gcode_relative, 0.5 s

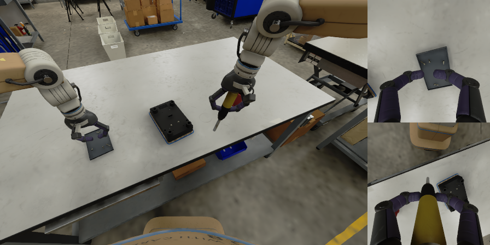R 457 -134 209, 0 16 -99, -5 99 16, 23, tips 0 -22 130, 0 18 131. L 429 346 77, -1 0 -100, -33 94 0, 17, tips 0 17 130, 0 -16 131. Base. Head 0 50. Camera 102 2 574, 64 0 -77, 0 -100 0

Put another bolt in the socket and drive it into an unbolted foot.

T1 G91 G1 X-10.0 Y32.3 Z-1.2 A24.4 B0.9 C-7.2 S8.3
T2 G91 G1 X0.9 Y0.5 Z-41.0 A0.0 B0.0 C0.0 S16.4
